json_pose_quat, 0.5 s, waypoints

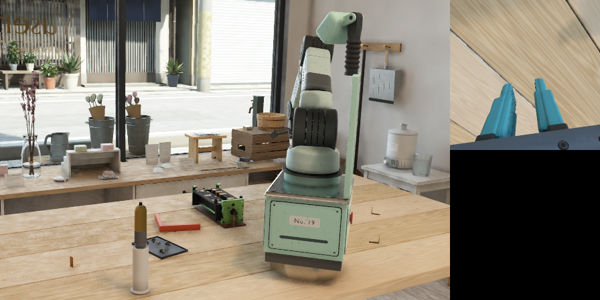R 112 -575 138, -3 -1 -100, 24 -97 0, 26. Camera -154 1513 623, 25 -95 -20, -97 -26 3
{"arm": {"position": [0.112, -0.575, 0.138], "rotation": [0.002, 0.993, 0.118, -0.015], "gripper": 0.026}}

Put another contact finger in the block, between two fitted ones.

{"arm": {"position": [-0.073, -0.596, 0.106], "rotation": [-0.009, 0.984, -0.055, -0.171]}}
